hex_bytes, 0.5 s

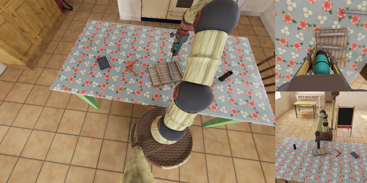R 311 680 663, -1 100 -2, 22 -2 -97, 34. Base. Camera 1623, 0 92 40, 100 0 0

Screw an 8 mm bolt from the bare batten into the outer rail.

7ED7ED8358187FD7F8FFF800800800
